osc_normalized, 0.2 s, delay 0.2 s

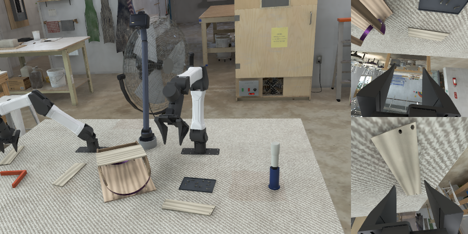R 156 -755 37, -41 -10 -91, 22 -98 1, 69. L 407 239 227, 69 -11 -71, 21 98 4, 68. Camera 1657 535 852, -91 -20 -37, -18 98 -8

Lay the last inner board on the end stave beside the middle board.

[-0.011, -0.005, -0.048, 0.003, 0.003, 0.002, -0.86, 0.000, 0.000, 0.000, 0.000, 0.000, 0.000, -0.81]
